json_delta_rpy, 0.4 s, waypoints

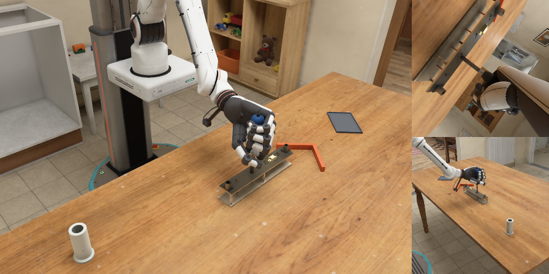R 803 -237 158, 63 -75 -20, 72 66 -22, 0, tips 49 92 145, 29 58 91, 8 55 94, -13 49 88, -29 46 85. Base. Camera 1249 -845 717, -59 59 -55, 70 72 1

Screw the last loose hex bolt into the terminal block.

{"arm": {"position": {"x": -1.1, "y": -1.5, "z": 6.2}, "rotation": {"roll": -1.1, "pitch": -0.7, "yaw": -0.1}, "thumb": {"thumb_x": -0.4, "thumb_y": 0.9, "thumb_z": -0.7}, "index": {"index_x": 0.2, "index_y": 8.0, "index_z": -6.1}, "middle": {"middle_x": -0.6, "middle_y": 10.1, "middle_z": -10.9}, "ring": {"ring_x": -2.0, "ring_y": 9.0, "ring_z": -13.0}, "little": {"little_x": -1.0, "little_y": 8.0, "little_z": -17.0}}}
